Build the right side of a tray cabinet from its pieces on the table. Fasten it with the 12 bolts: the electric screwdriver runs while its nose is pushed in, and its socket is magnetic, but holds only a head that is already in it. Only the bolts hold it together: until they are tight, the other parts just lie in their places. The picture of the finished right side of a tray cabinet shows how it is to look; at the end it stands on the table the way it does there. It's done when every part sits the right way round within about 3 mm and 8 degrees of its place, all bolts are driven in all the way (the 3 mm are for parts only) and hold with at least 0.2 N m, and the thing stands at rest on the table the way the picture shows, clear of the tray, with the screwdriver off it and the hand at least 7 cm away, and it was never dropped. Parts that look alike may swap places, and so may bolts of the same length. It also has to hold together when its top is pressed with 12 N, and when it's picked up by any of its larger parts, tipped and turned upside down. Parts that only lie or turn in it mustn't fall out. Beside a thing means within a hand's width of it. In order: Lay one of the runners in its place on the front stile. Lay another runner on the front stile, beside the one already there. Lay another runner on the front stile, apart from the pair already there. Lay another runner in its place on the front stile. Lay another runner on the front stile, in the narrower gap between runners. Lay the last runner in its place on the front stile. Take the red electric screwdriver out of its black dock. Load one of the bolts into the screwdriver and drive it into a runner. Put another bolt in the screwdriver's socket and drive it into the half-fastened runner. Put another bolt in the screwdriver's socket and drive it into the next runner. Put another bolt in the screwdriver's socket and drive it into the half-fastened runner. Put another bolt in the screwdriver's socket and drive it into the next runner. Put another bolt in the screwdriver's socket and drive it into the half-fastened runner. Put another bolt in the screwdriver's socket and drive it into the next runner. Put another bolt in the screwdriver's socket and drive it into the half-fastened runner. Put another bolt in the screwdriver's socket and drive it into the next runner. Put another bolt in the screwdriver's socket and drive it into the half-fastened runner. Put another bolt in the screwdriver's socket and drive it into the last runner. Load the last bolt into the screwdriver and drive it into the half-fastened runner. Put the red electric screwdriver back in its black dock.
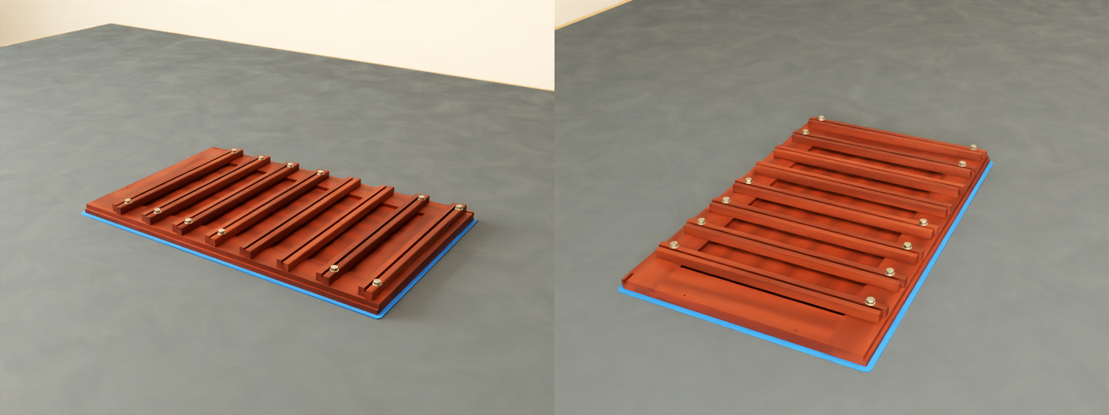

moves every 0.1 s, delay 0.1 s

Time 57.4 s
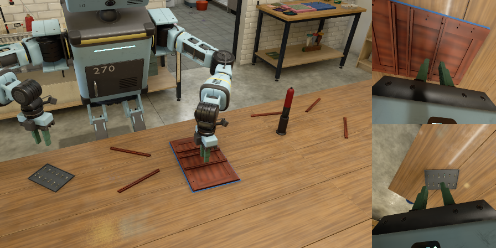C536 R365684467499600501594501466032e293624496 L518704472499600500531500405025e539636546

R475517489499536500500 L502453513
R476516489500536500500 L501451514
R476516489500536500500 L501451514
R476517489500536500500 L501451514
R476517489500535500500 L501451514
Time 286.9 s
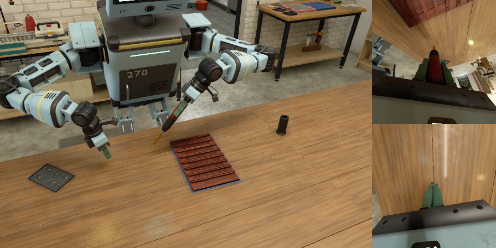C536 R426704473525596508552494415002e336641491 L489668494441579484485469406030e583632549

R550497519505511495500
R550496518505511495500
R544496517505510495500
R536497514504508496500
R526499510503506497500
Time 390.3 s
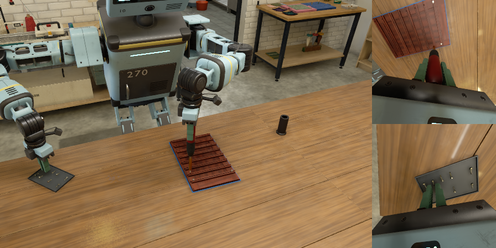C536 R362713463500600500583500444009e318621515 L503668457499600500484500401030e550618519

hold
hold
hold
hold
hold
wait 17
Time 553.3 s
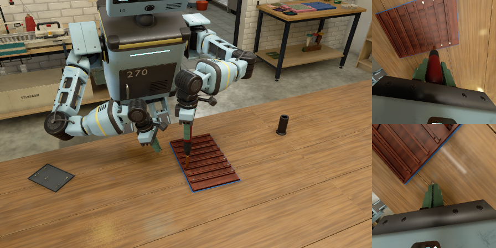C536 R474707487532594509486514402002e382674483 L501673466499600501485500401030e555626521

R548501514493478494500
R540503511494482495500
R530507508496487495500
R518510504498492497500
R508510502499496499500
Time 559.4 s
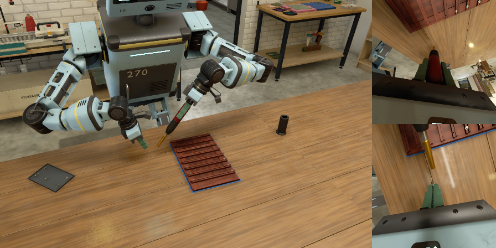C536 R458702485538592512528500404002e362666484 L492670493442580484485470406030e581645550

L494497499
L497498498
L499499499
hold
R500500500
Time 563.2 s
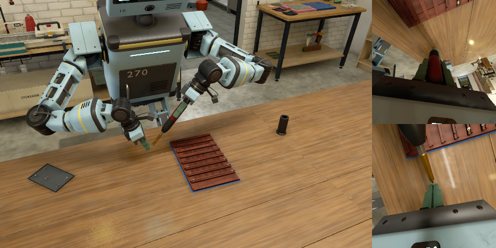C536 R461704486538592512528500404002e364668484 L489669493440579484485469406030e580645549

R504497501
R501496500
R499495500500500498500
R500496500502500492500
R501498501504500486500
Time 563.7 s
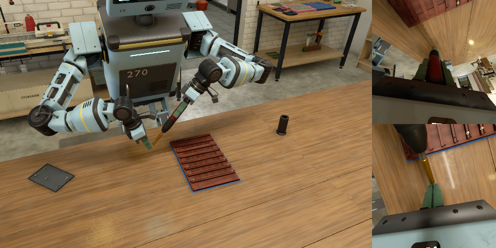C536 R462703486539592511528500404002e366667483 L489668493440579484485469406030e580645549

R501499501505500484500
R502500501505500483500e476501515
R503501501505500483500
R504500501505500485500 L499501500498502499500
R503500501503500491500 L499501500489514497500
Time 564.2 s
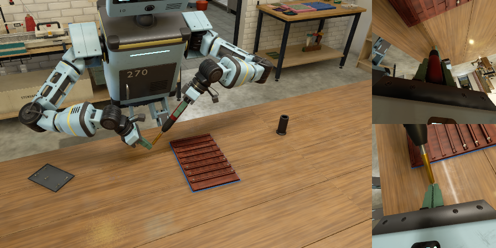C536 R463703487562576518528500404002e353669491 L489668493440578484485469406030e580645549

L499501500481525494500
L499501499478530494500
L499501499482524495500
L498501500501498501500
L498501500520473506500
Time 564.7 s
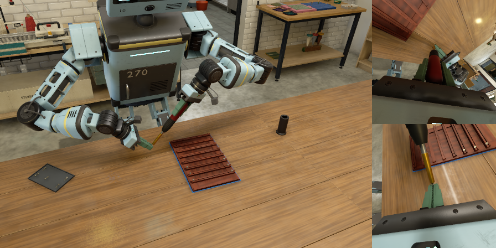C536 R464703487568570520528500404002e351669493 L489668493440579485448448432030e580646549

L499500500528462509500e501496500
L500500500530459510500
L500500500531458510500
R501500500 L499500500526465508500
L499500500505492502500
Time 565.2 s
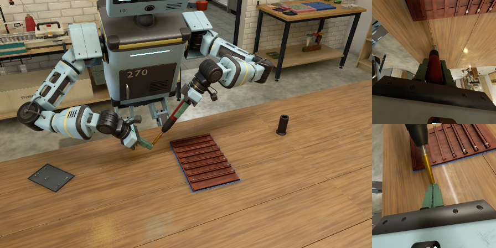C536 R464703487568570520528500404002e351670493 L489668493440578484512490401030e580645549

L499500501486519496500
L499500500478529494500
L499500500479528494500
L499500500488517497500
hold
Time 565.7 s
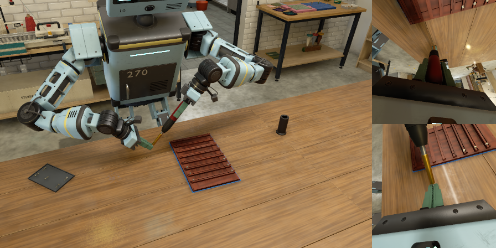C536 R464703487568570520528500404001e351670493 L489668493440579484489473404030e580645549

hold
hold
hold
hold
hold
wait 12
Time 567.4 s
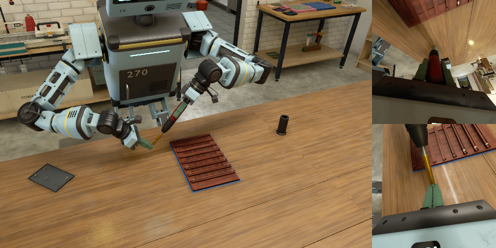C536 R464703487568570520528500404001e351670493 L489669493440579484485470406030e580646549

hold
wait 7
R500500500500500500514
hold
hold
hold
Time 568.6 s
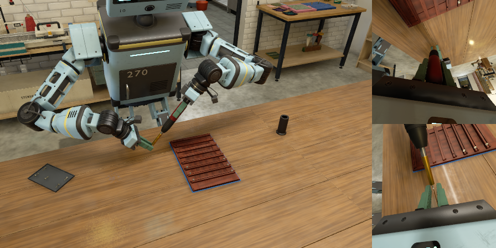C536 R464703487568570520528500404015e351670493 L489669493440579485485470406030e580646549

hold
R499499500 L502498500
R497497499 L504498501
R494495498 L507498501
R491493497501502501495 L508498502500500499500
R484493494504505504500 L509498500501499497500
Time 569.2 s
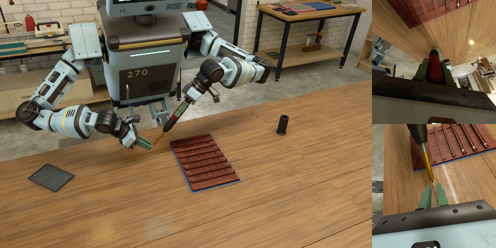C536 R462702486568570520528500404013e350669493 L491668494440579485485470406030e581645550

R477495492507509507500 L509497496502499495500
R469498490510514510500 L507496492503499492500
R463501488513519512500 L505496489504498489500
R459503487514523514500 L504495485505498487500e486479474
R457504486515525516500 L503494483505498486500
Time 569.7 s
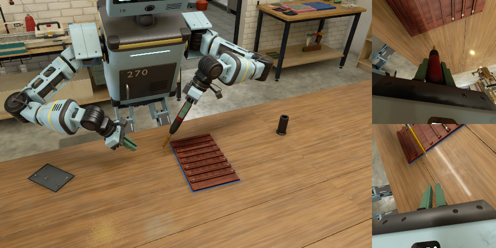C536 R446700481560578517500521402009e341661496 L495667490454588488483478404030e579640545

R456505485515526516500 L503494482505498486500
R455505485514527515500 L503494482505498485500
R455504485512528515500 L503493483505498485500
R456504485511529515500 L503493483504498485500
R456504485510529514500 L503497485504498487500
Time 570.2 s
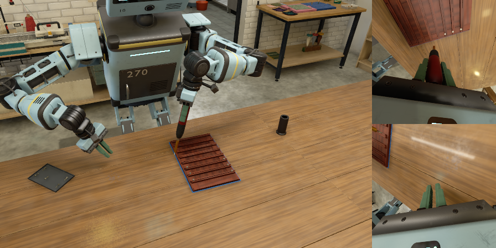C536 R421703473543589512445537425009e330648501 L497664480482598496482493402030e567628530

R456504485508530514500 L503500488503498489500
R456503486507530514500 L502503491502498492500
R456503486506530513500 L501506494501499495500
R456504485505531512500 L501507497501500497500
R455504485504532512500 L500506500
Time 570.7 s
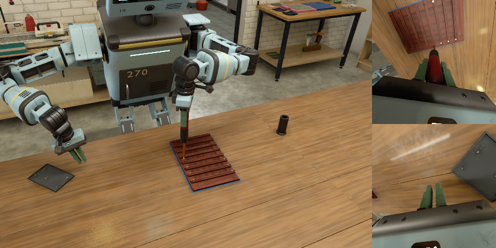C536 R397705465525597506407526476009e323637507 L498666475499600500484500401030e558624523

R455504486503532512500
R456504486501531512500 L500500500
R460505487500528511500
R466508490500525509500
R475510493500519506500
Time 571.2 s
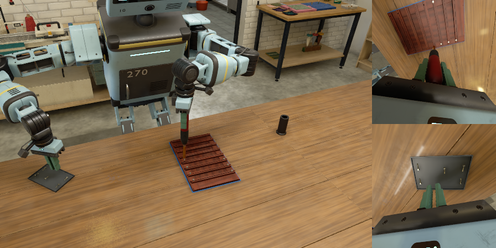C536 R373708458506600501406505533009e320629511 L498667474499600501484501401030e557624523

R483511495499512504500
R491510497499506503500
R497508499
hold
hold
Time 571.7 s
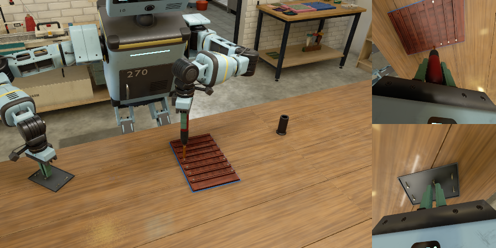C536 R366713456500600500412500548009e320629512 L498667474499600501484501401030e557624523

hold
hold
R500500500
hold
hold
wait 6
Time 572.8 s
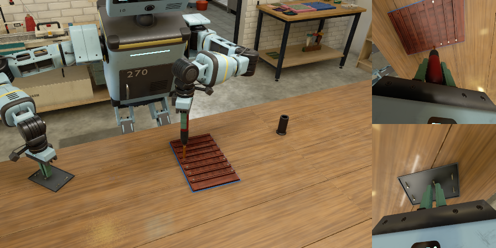C536 R366713456500600500412500548009e320630512 L498667474499600501484501401030e557624523

hold
hold
hold
hold
hold
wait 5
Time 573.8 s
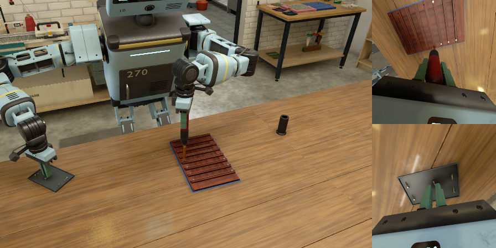C536 R366713456500600500412500548009e320630512 L498667474499600501484501401030e557624523

hold
hold
hold
hold
hold
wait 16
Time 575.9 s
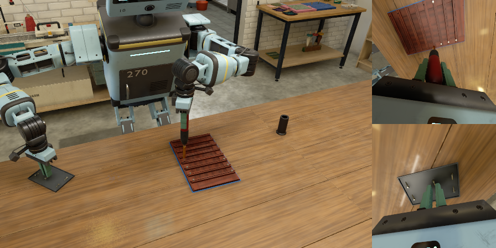C536 R366713456500600500412500548009e320630512 L498667474499600501484501401030e557624523

hold
hold
hold
hold
hold
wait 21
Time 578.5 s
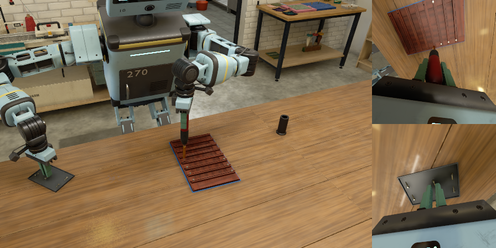C536 R366713456500600500412500548009e320630512 L498667474499600501484501401030e557624523

hold
hold
hold
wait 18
L500500500
L500501500
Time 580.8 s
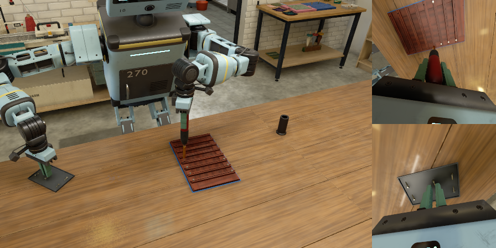C536 R366713456500600500412500548009e320630512 L498667474499600501484501401030e557624523

L500502500
L500502500
hold
L500500501
L500500501
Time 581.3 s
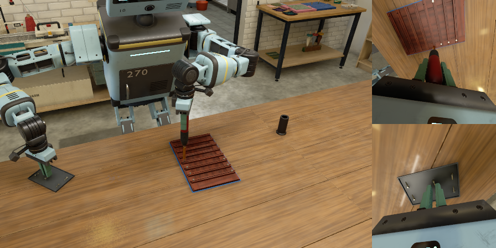C536 R366713456500600500412500548009e320630512 L498669474499600501484501401030e557625523

L500501500
hold
L500500500
L500500500
L500501500
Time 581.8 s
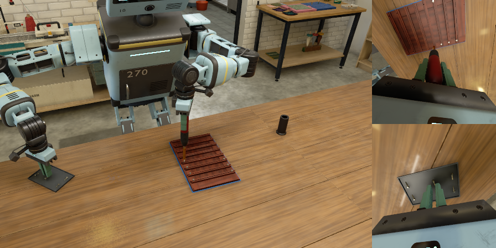C536 R366713456500600500412500548009e320630512 L498669475499600501484501401030e557625523

L499502500
L499503500
L500503500
L500502500
L500501500
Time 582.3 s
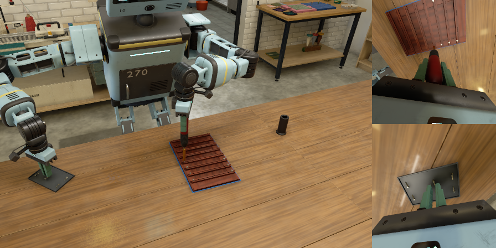C536 R366713456500600500412500548009e320630512 L498671474499600501484501401030e557626523

L500499500
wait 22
L500502500
L500505500
L500507500
hold
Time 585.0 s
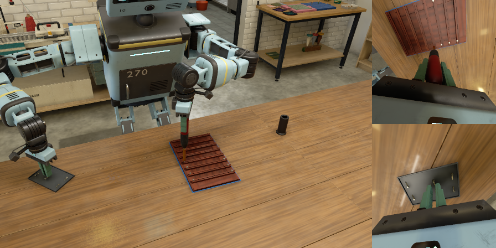C536 R366713456500600500412501548009e320630512 L498672475499600501484501401030e557627523

hold
hold
hold
hold
hold
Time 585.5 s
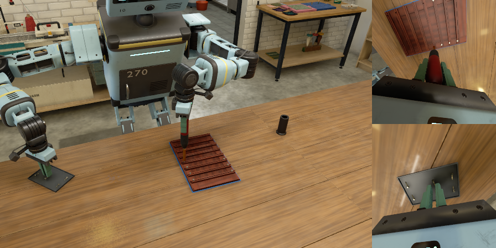C536 R366713456500600500412501548009e320630512 L498672475499600501484501401030e557627523

hold
L500505500
hold
hold
hold
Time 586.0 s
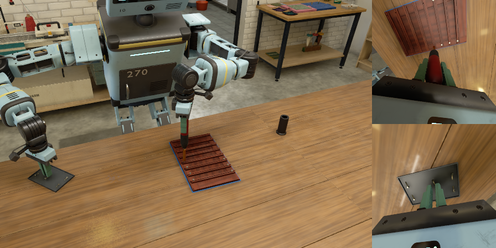C536 R366713456501600500412501548009e320630512 L498672475499600501484501401030e557627523

hold
hold
L500505500
hold
hold
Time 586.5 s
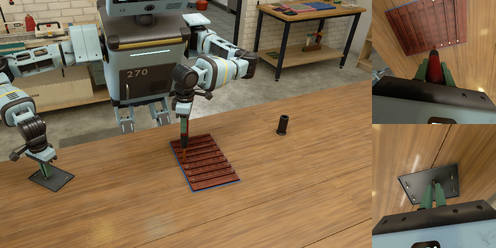C536 R366713456500600500412501548009e320630512 L498672475499600501484501401030e557627523

hold
hold
L500505500
hold
hold
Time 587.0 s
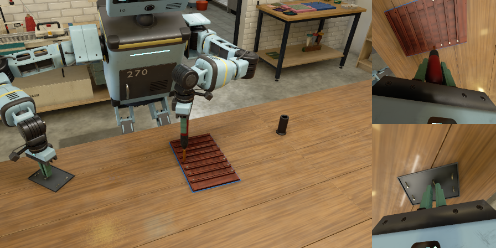C536 R366713456500600500412501548009e320630512 L498673475499600501484501401030e557627523

R500500500500503500500
R500501500500507500500
R501502500500506500500
R501504500 L500505500
R500505500
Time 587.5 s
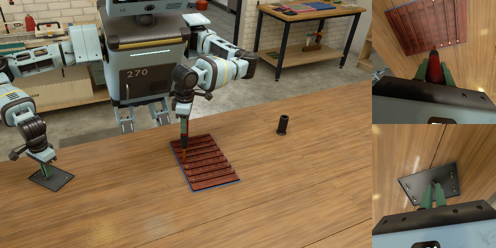C536 R366713456500600500416501554009e320630511 L498673475499600501484501401030e557627523

R499506499
R500506499
R500506500 L500505499
R500504500
hold
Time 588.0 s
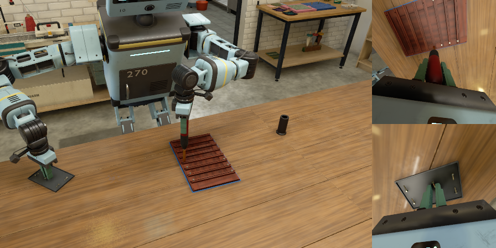C536 R366716456500600500416501554009e320631511 L498673475499600501484501401030e557627523

R500502499500500500491 L500505500499500500500
hold
hold
hold
hold
